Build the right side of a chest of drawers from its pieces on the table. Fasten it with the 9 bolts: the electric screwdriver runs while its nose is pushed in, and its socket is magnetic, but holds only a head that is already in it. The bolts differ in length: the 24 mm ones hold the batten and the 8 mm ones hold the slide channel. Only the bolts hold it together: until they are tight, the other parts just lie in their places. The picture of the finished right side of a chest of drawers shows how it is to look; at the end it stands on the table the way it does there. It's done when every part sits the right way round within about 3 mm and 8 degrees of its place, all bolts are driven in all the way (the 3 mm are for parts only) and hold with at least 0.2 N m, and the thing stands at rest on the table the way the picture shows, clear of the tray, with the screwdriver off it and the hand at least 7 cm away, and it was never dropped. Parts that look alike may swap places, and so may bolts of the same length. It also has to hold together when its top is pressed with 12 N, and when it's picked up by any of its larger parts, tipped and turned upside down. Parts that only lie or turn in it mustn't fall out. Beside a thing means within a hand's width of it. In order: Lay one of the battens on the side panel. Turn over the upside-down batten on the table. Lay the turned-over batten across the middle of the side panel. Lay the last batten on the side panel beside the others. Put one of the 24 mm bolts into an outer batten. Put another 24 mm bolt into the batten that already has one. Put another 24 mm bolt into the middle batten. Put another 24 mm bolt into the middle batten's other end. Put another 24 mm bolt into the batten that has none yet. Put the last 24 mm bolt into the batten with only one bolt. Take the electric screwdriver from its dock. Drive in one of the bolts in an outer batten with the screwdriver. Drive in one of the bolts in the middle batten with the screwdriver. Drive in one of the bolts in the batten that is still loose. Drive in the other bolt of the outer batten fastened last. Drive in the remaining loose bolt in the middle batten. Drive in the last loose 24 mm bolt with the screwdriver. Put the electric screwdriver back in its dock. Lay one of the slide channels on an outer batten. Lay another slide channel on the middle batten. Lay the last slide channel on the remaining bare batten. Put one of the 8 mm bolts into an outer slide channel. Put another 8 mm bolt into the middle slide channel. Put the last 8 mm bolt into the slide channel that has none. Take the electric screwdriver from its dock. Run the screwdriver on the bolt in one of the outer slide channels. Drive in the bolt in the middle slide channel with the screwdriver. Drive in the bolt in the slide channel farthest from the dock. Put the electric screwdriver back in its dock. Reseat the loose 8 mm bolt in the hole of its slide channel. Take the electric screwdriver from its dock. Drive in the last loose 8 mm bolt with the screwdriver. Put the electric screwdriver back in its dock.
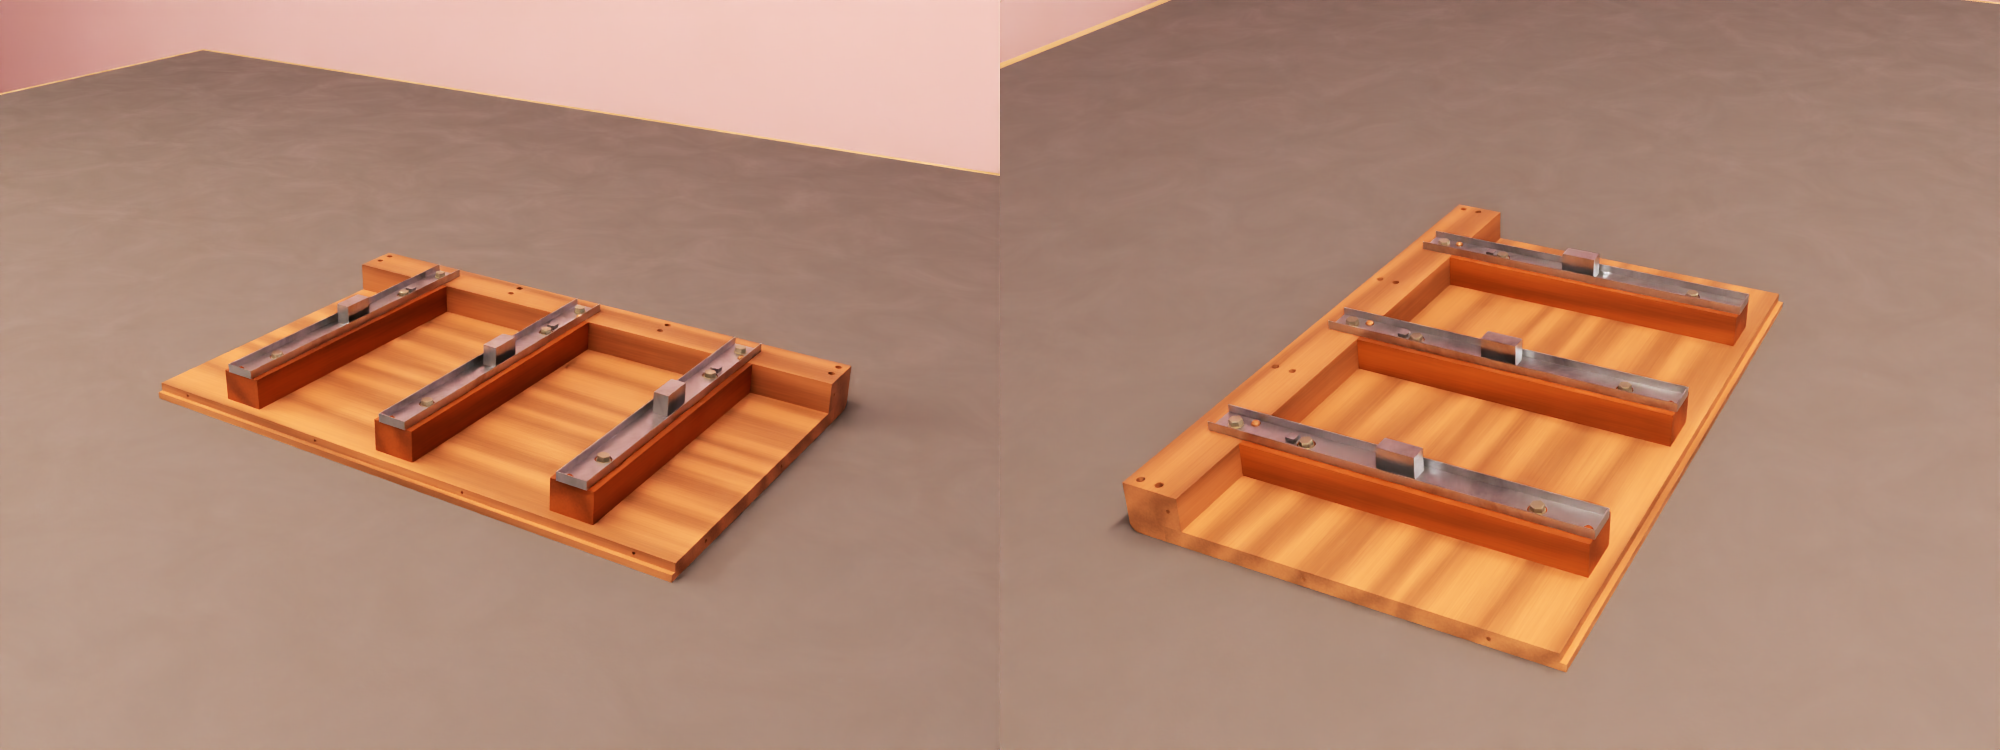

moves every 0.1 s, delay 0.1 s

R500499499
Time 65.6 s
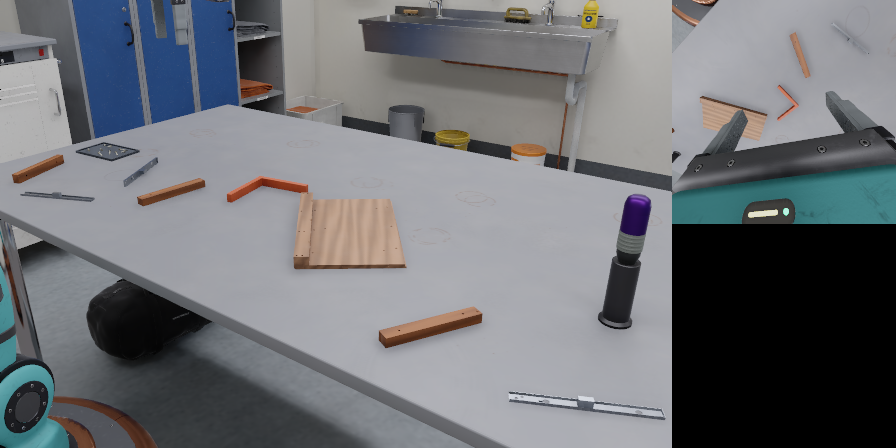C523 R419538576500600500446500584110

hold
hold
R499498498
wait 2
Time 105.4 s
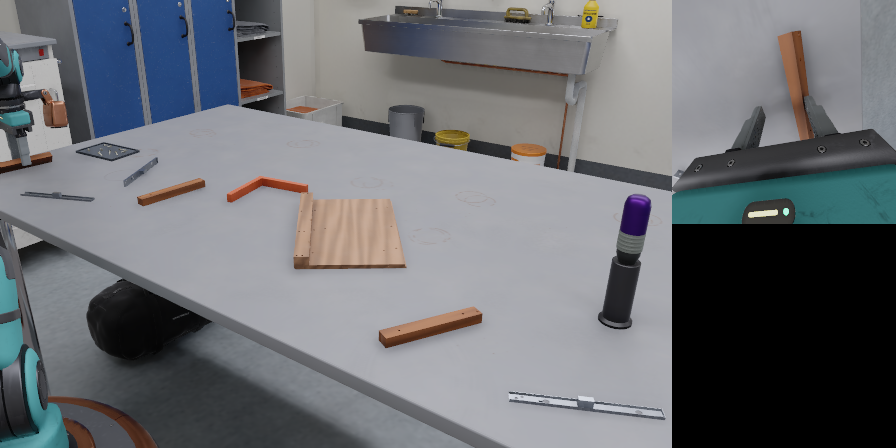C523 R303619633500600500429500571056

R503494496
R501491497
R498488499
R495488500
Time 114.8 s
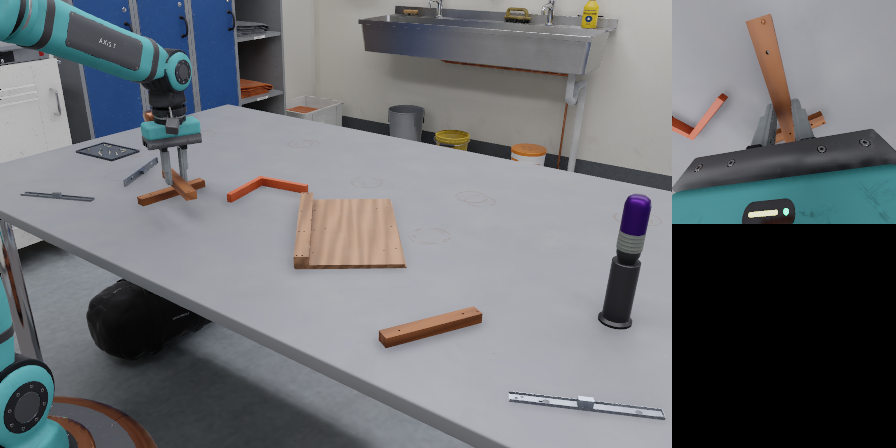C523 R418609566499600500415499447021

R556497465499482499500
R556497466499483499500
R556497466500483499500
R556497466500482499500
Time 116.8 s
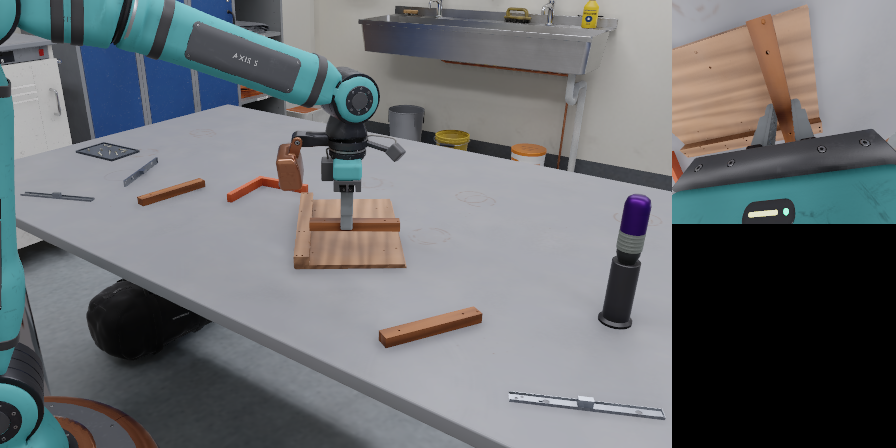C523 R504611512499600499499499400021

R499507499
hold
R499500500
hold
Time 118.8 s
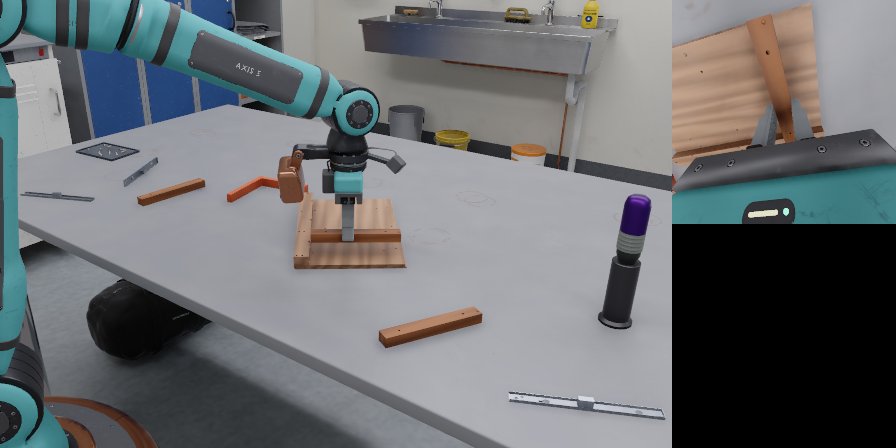C523 R504616512500600500500500400021

R499510500
R498506500
R498503500
hold
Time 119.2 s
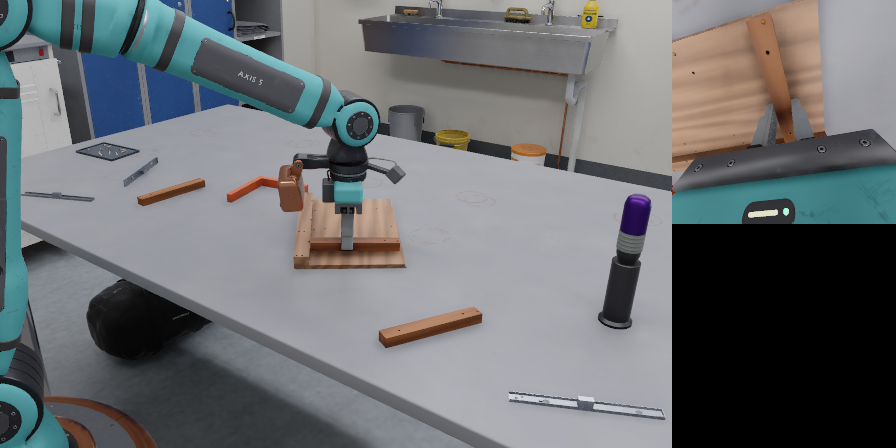C523 R504620512499600501500501400021

hold
hold
R499499500
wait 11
R499499500500500500519
hold
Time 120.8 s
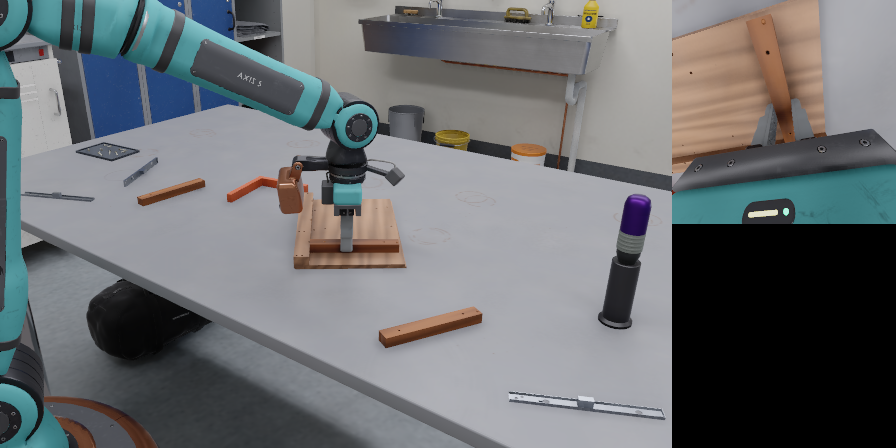C523 R504621512499600501500501400021

hold
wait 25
R499497499
R499493499
R499486500
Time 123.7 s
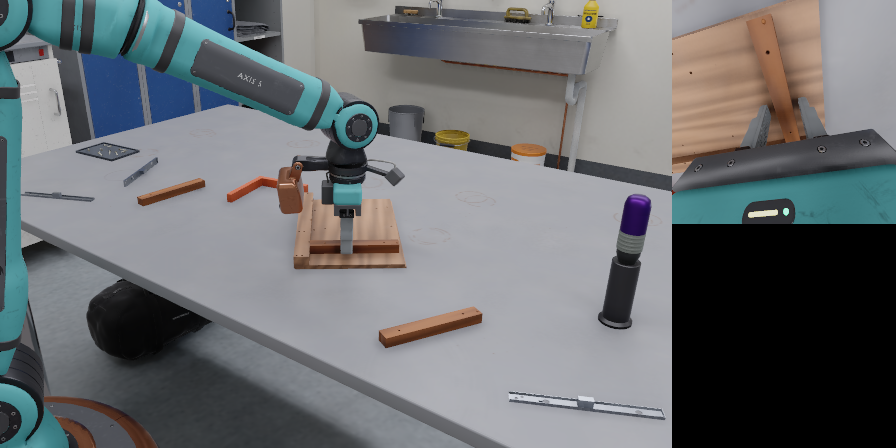C523 R504621512499600500500500400040

R498475501500501500500
R493469505500505500500
R481472512500513500500
R468480521499521500500
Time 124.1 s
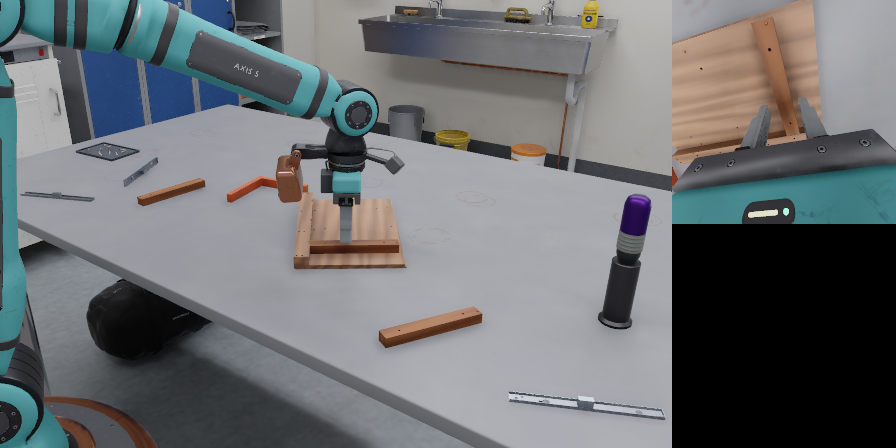C523 R503615512499600500499500400040

R457488530499529500500
R451491535499534500516
R449494537500536500500
R447495537500537500500
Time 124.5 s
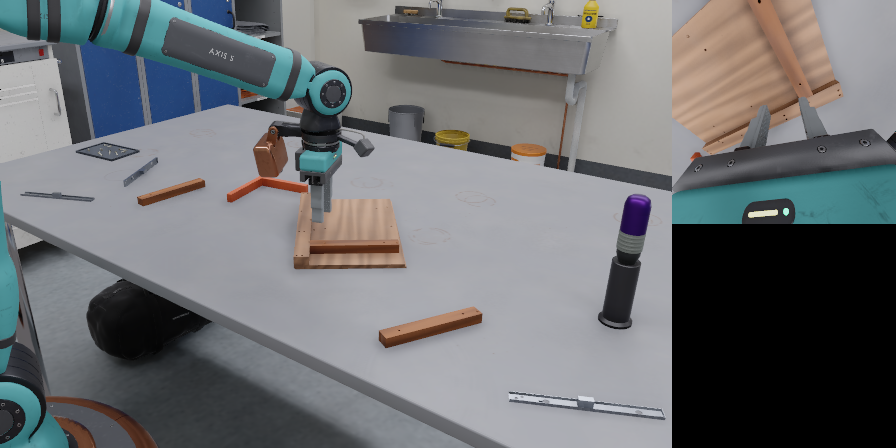C523 R493609520499600500473499404041

R447496537500537500500
R446495538500537500500
R446494538501537500500
R446493538501537500500
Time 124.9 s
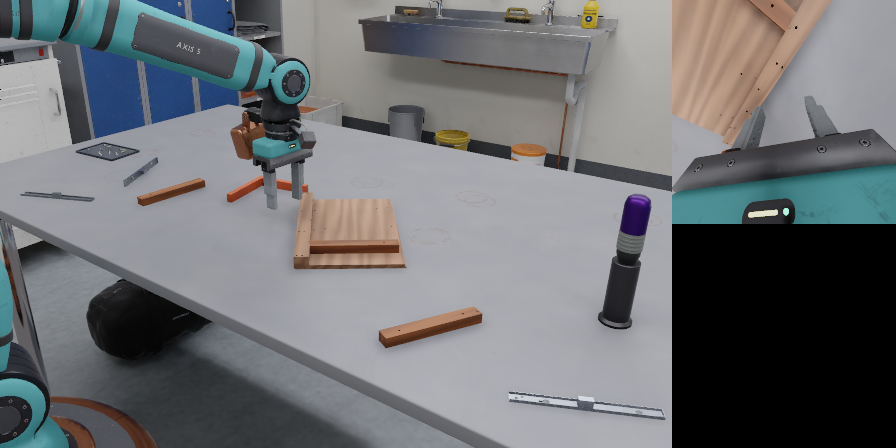C523 R475607533500600499434499425056

R446495538501537500500
R447495538501537501500
R446495538501537501500
R446494538500537501500
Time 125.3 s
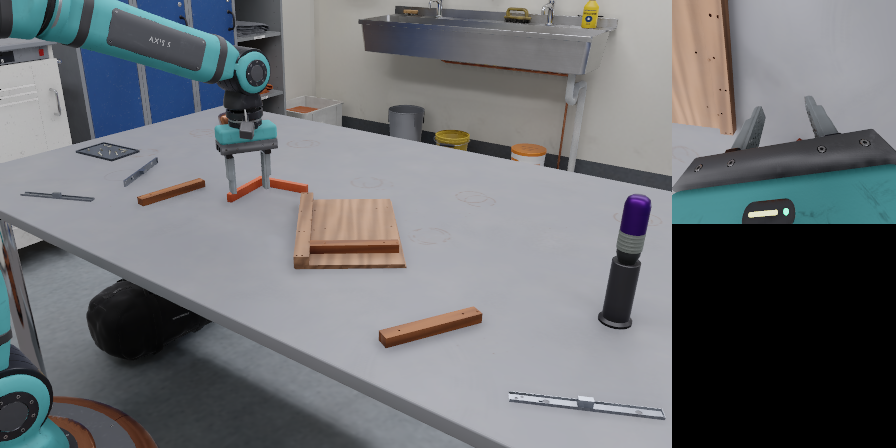C523 R457606546501600499408500461056

R446495538500537500500
R447496538500537500500
R447496538501537500500
R446496537501537500500
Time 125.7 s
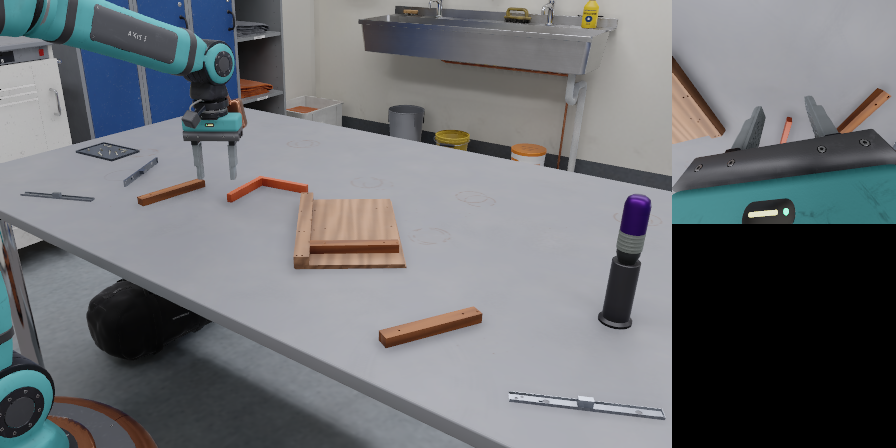C523 R439604560500600498400500505056

R446496537501537500500
R448496535501535501500
R455498532501531501500
R465502525501525501500
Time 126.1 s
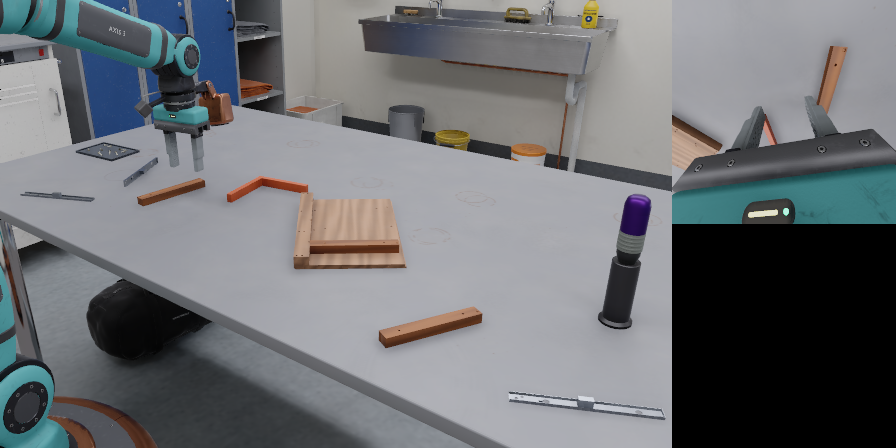C523 R419603574501600499415501553056

R478509516500516500500
R489514507
R497514502
R499510500
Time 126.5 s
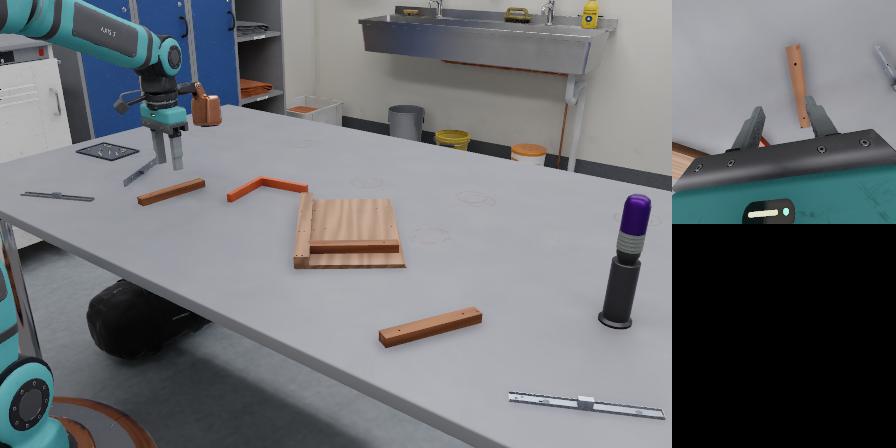C523 R409606581500600499429501571056

R500504499501500501500
hold
hold
hold
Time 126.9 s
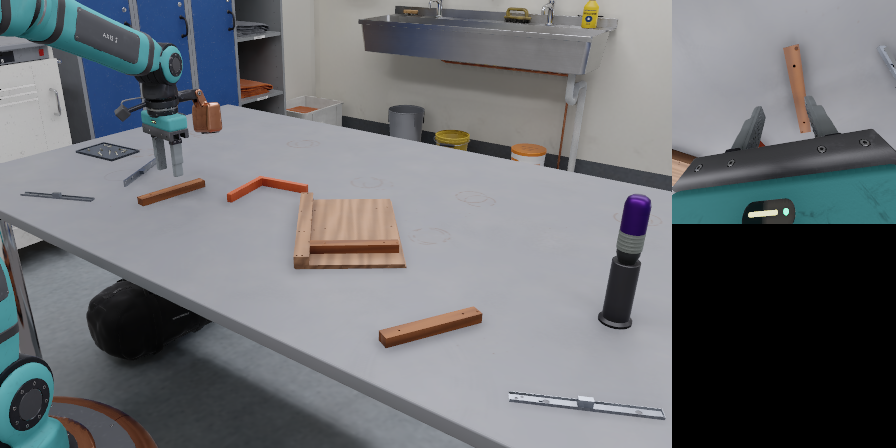C523 R409608582500600499429500571056

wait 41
R500499500500500500497
R501500502498500501500
R504501507496500504497
R509505517491500509500
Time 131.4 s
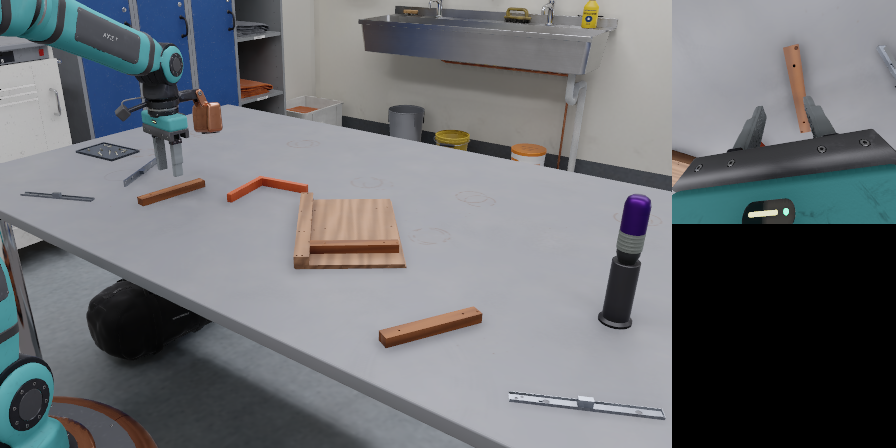C523 R409609582499600499429500571053

R515509527486500514497
R519513535481500518500
R520514536480500519497
R517514530484501517500
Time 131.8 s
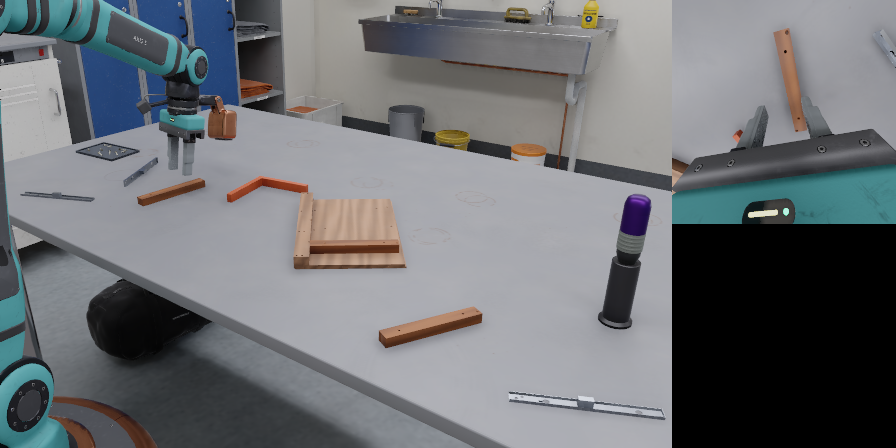C523 R413611588488599488430500571048

R512515521489500512497
R506517511494500507500
R502519504497500503497
R500516501
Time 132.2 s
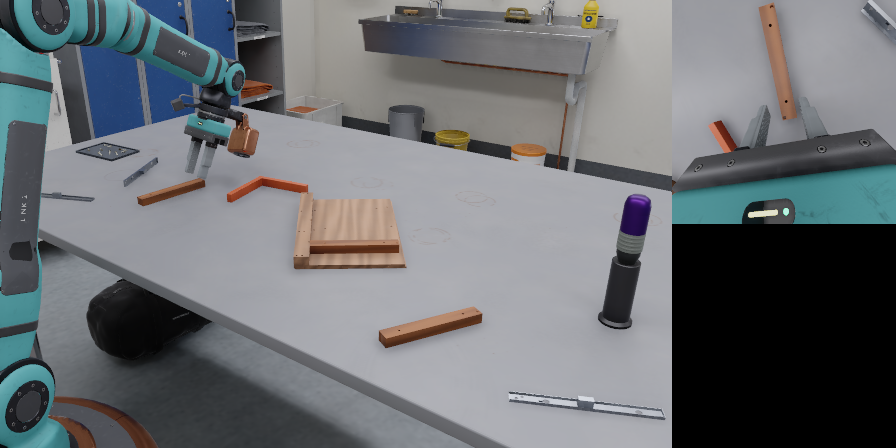C523 R419617599469590470430500571042

R499511499500500500497
hold
R499501499500500500497
hold
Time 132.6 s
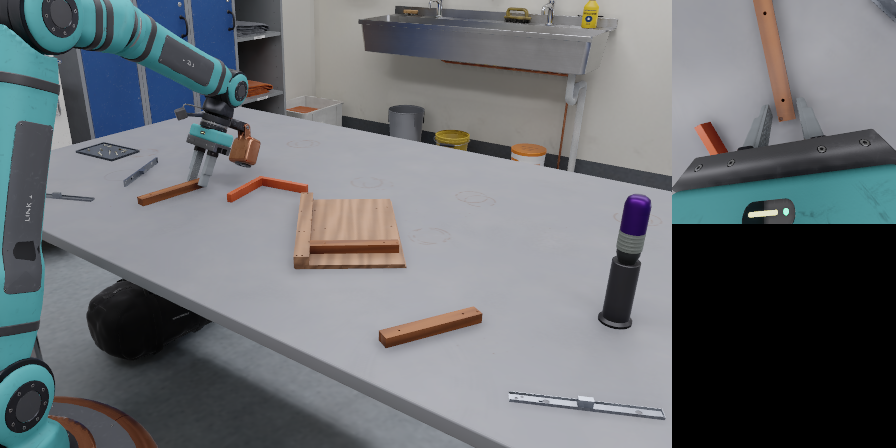C523 R419622599468590469430500571036

R500499499500500500497
hold
R500499499501500499497
hold
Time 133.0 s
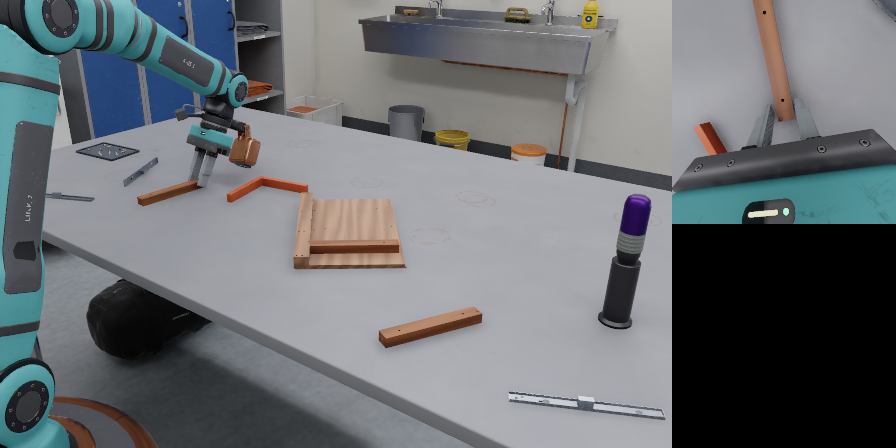C523 R419623600468589468430500571030

R500498499500500500497
hold
R500498499500500500497
hold
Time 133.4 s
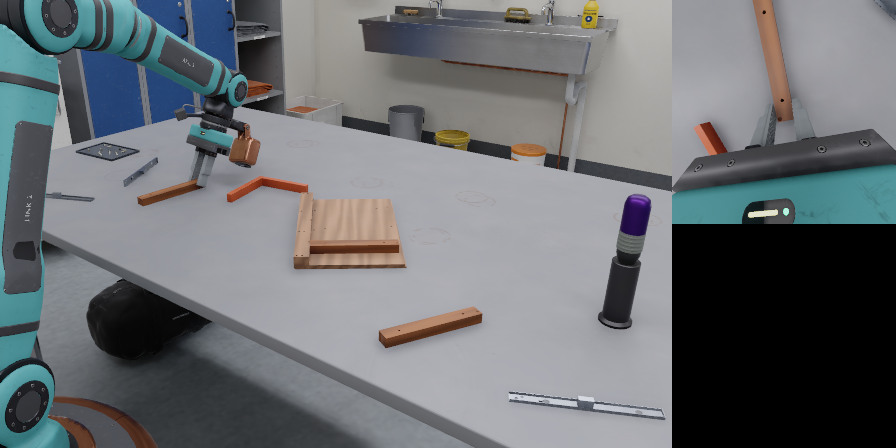C523 R419622600469590469430500571024

hold
hold
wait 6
R499495498502500499500
R499490498504500497500
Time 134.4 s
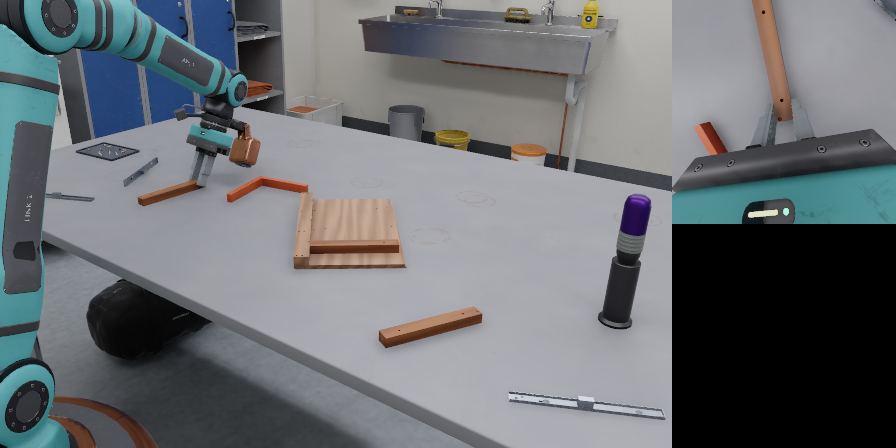C523 R419622600469590469430500571022

R499481499507500494500
R500474499509500491500
R500470500512500488500
R500469499514500486500
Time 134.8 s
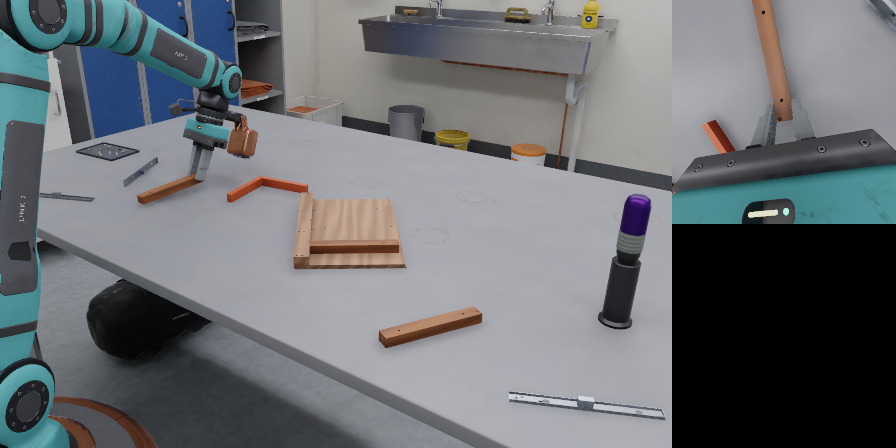C523 R419618600474593475430500571022

R500470499515500485500
R500470500515500485500
R500471500515500485500
R500471500515500485500
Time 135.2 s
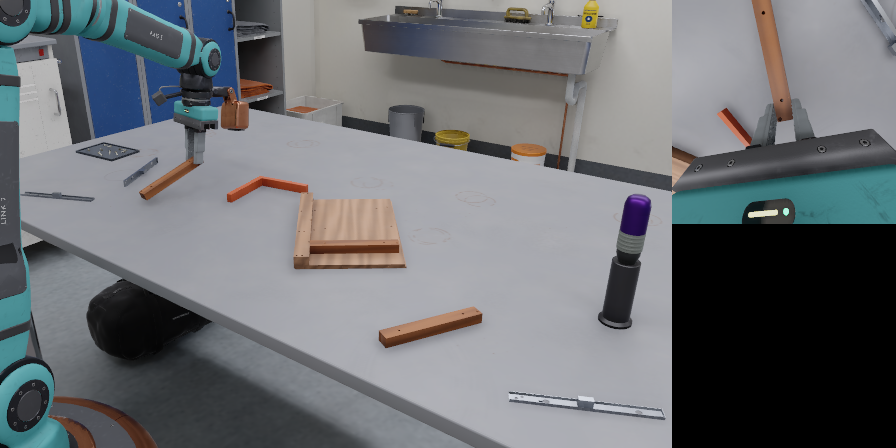C523 R419607600491599491430500571022

R500472499515500485500
R500474499515500485500
R501475499516500485500
R501476500516500485500
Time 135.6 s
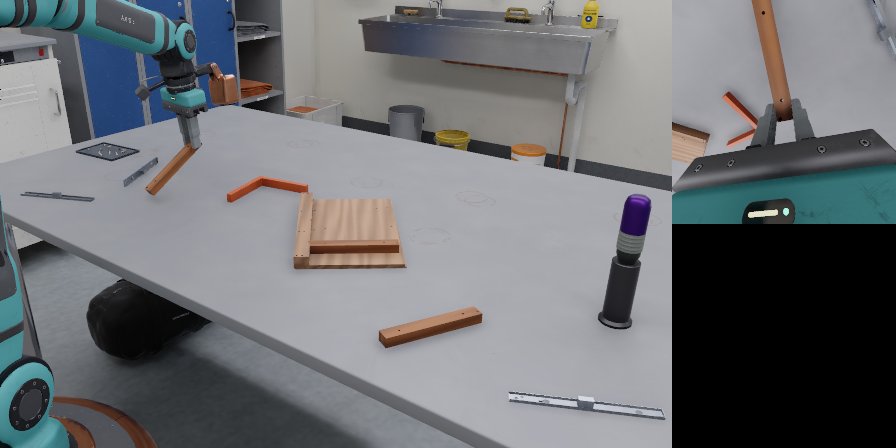C523 R419599600507600507430500571022

R501477500516500484500
R501479499515500484500
R501481499515500484500
R500482499515500485500
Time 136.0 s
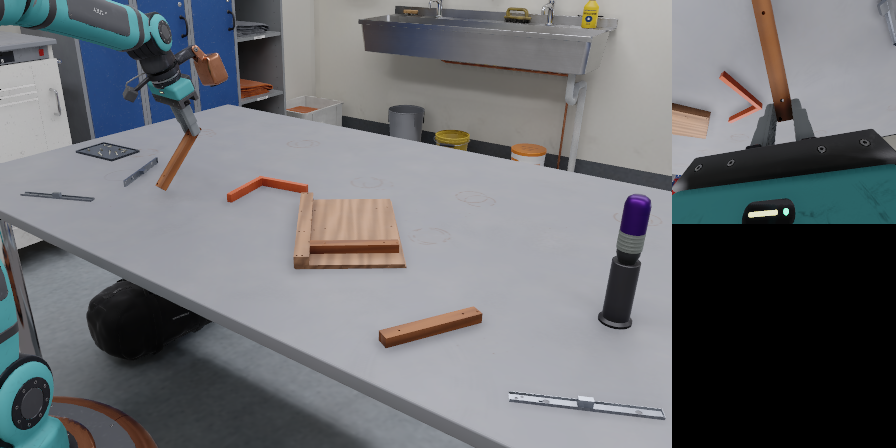C523 R420590600528592527430500571022

R500485500515500485500
R500489500515500485500
R500494500515500485500
R500496499515500485500
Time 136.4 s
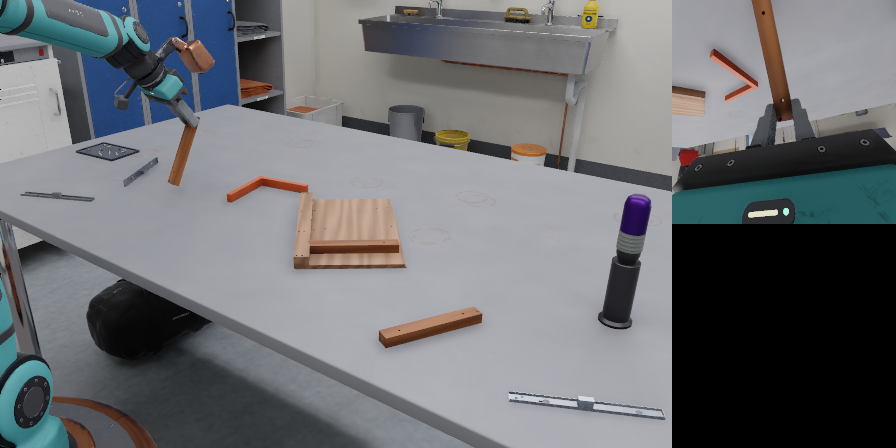C523 R420585600544579542430501571022

R500497499516500485500
R501498499516500485500
R500498500515500485500
R500498500515500485500
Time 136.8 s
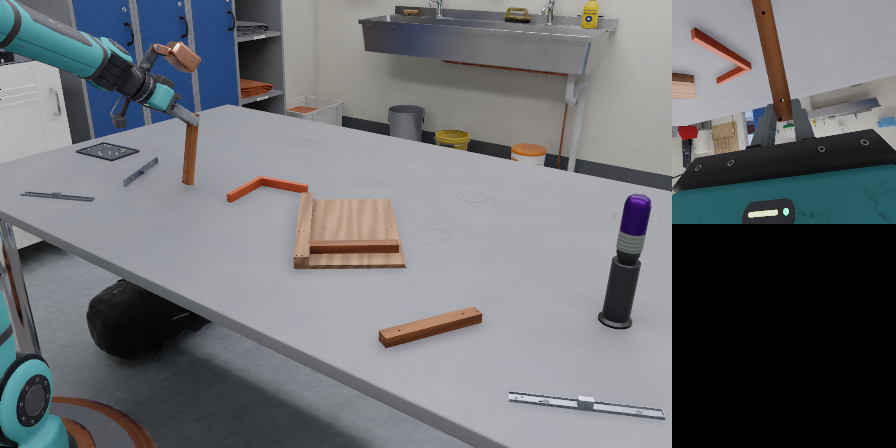C523 R420585600556564553430501572022

R500499500515500485500
R500499500515499485500
R499502500512499488500
R499507500
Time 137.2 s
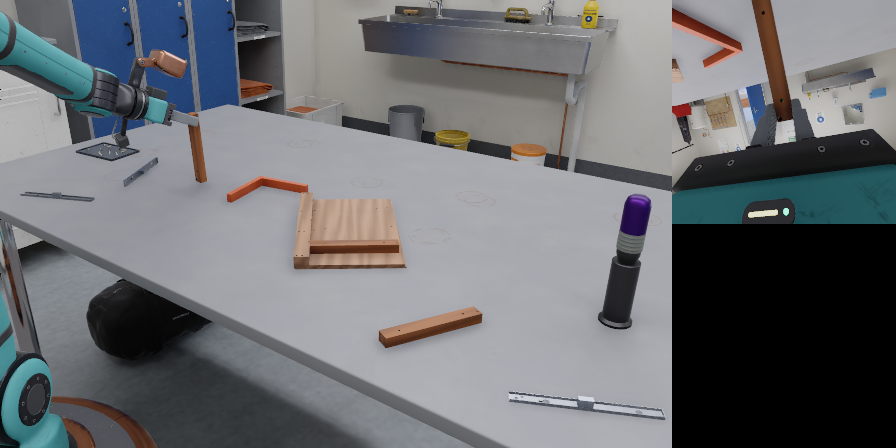C523 R420584601565542563430500572022

R499510500
R500509499
R498504496
R494501492
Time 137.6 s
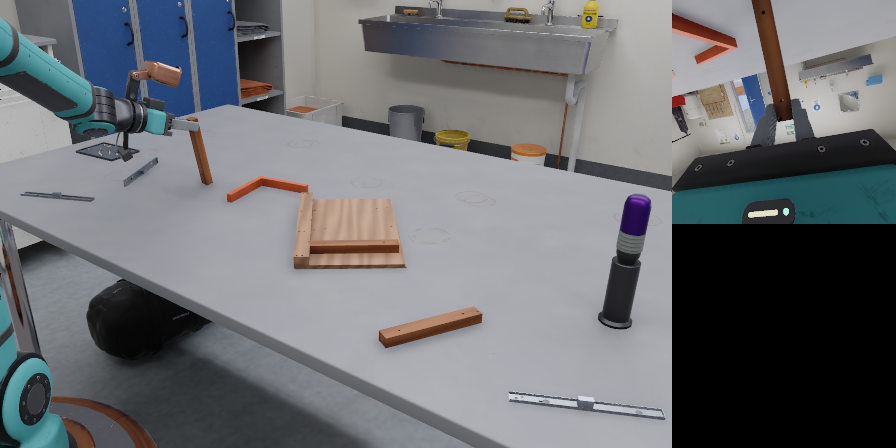C523 R420588601568531567430500571022

R488500486
R482502482
R479504479497500503500
R478506478493500507500
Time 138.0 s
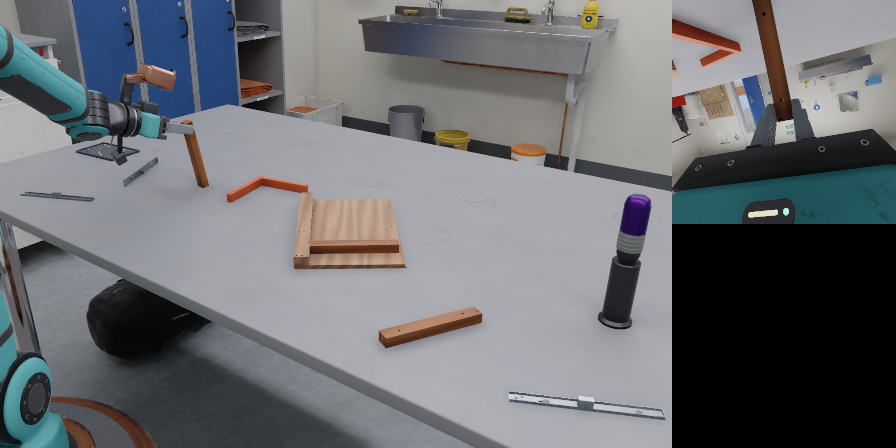C523 R416589597568531567430500571022

R479508478488500512500
R479510478485500515500
R480512479483500517500
R480514480483500517500
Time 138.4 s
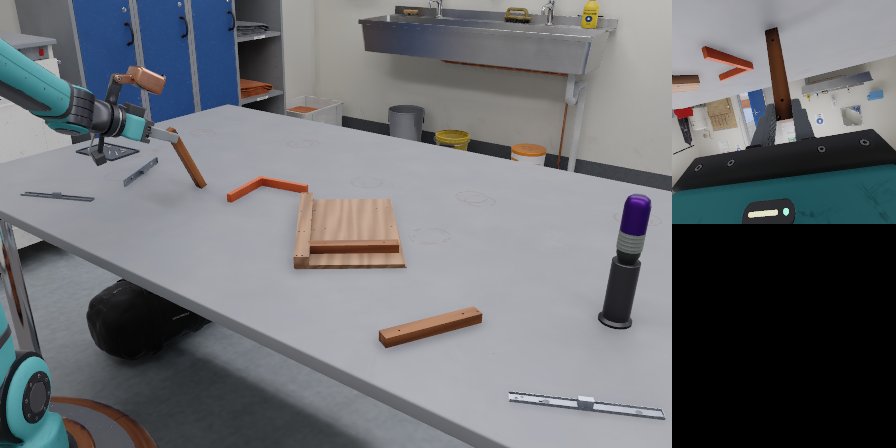C523 R409592590564546562430501572022

R481516481483500517500
R482519482483500517500
R483520483483500518500
R484522484483500518500
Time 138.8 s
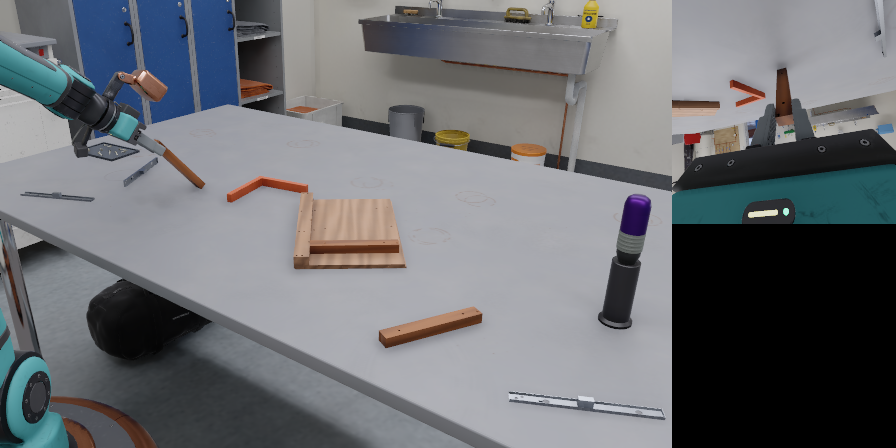C523 R403597584552569550430501571022

R485524486483500518500
R487525487483500517500
R489526488483500517500
R490527489483500517500
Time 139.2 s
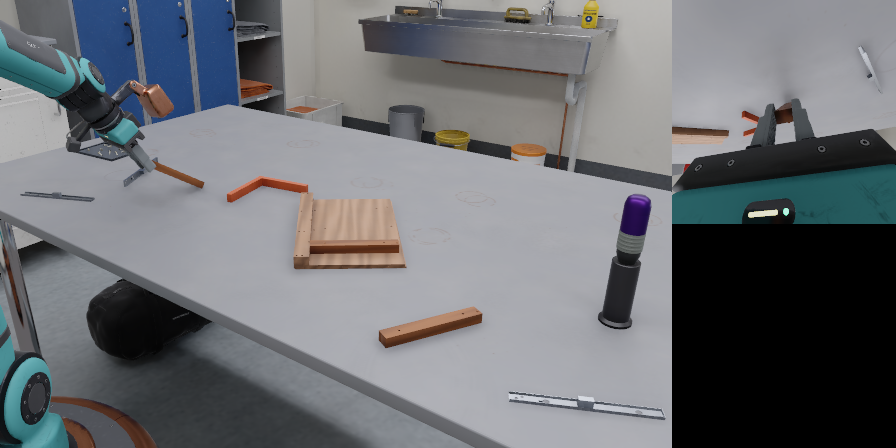C523 R398606579535587535430500571022

R492528491483500517500
R493528494483500517500
R495526495484500516500
R496523496486500514500
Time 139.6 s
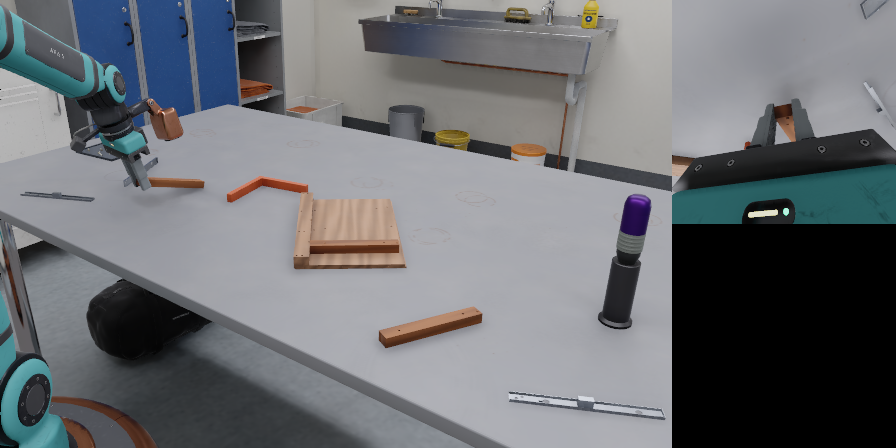C523 R395616576516597516430500571022

R498517497489500511500
R499511497492500508522
R499505498495500505500
hold
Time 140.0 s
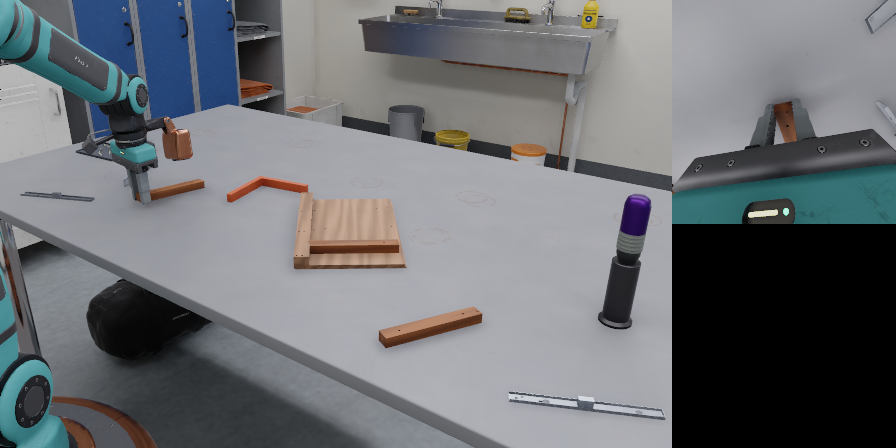C523 R394623575503600503430500571024

hold
R500499499
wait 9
R500496499
R500491499
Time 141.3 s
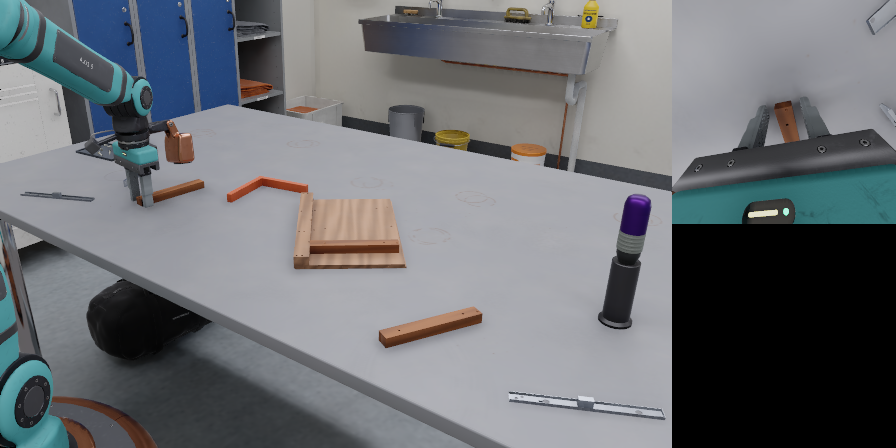C523 R394624575500600500430500571044

R502481500
R503468501
R511461506
R522459512500500500512
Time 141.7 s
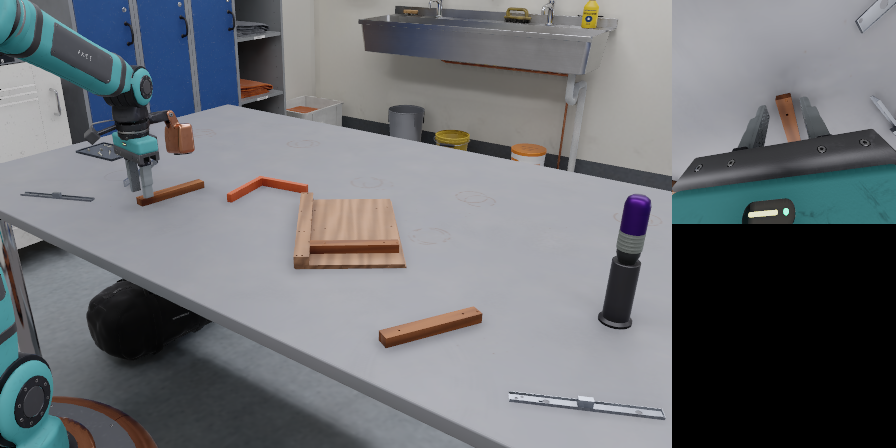C523 R394619575500600500430500571044

R532464518
R535471520
R529484516
R518499509
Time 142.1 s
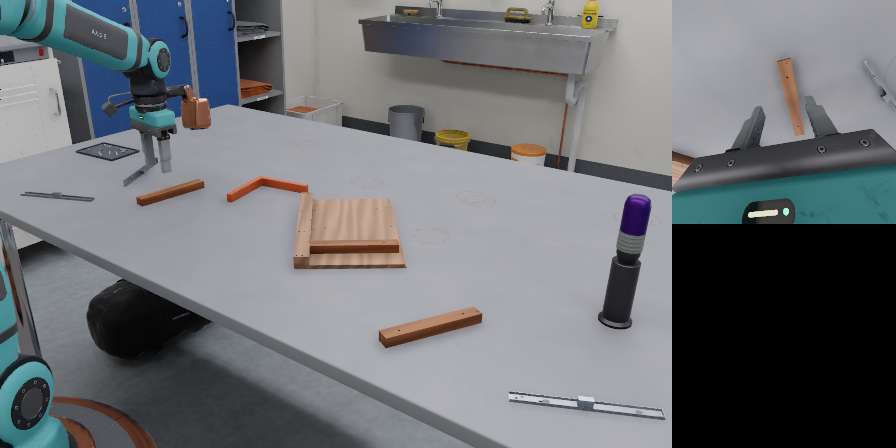C523 R403606581499600500430500571056

R509509504
R502512501
R500508500
hold
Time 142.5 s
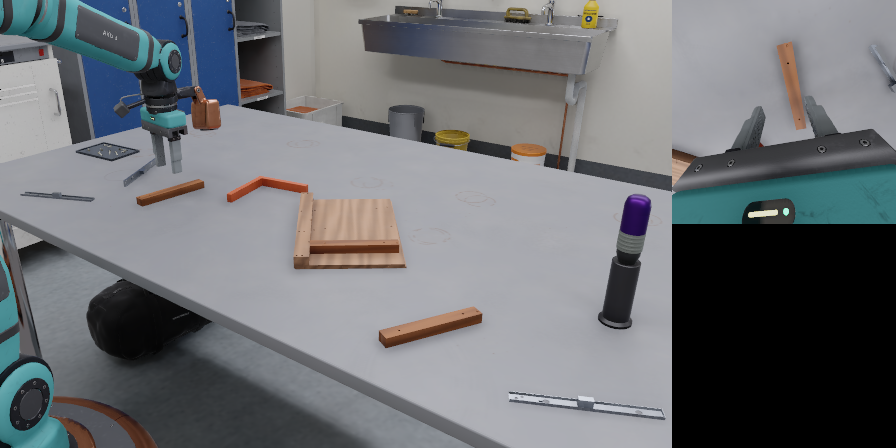C523 R408608584499600499430500571056

hold
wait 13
R500500499
R500502501
R501507506
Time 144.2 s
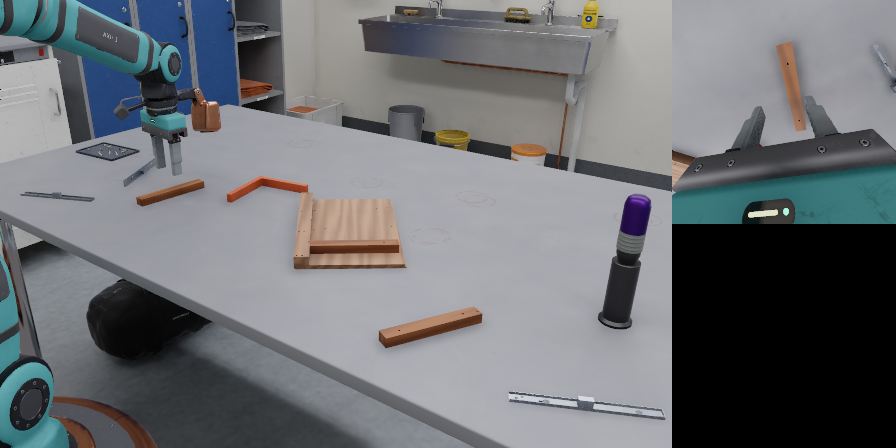C523 R408609584500600500430500571056

R502515512
R502522516
R502523516
R502521512
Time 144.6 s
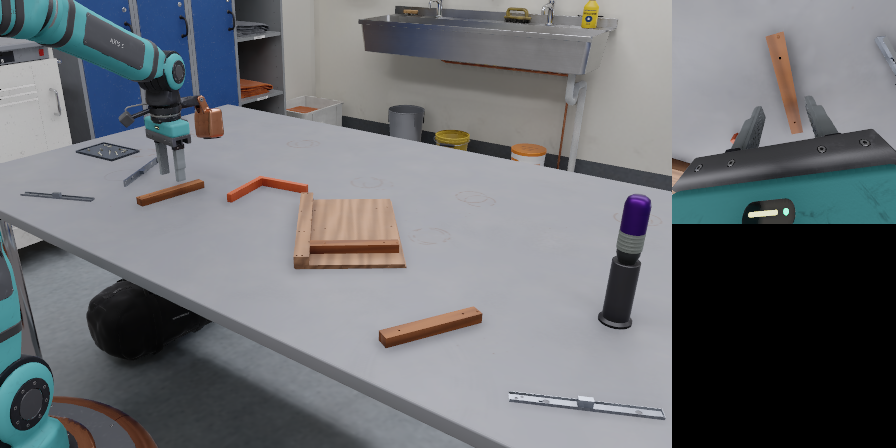C523 R409613587500600499430500571056

R501519506
R500517502
R500513499
R500508499
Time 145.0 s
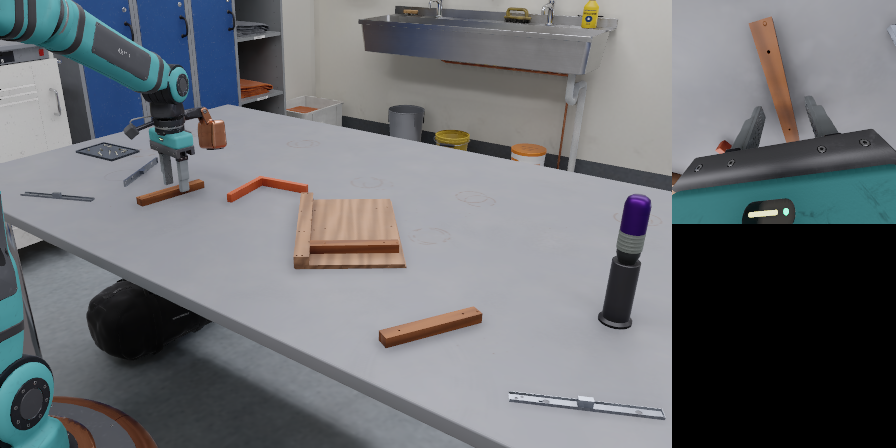C523 R409621591500600499430500571056

hold
hold
hold
R500498499500500500460
R500498499500500500460
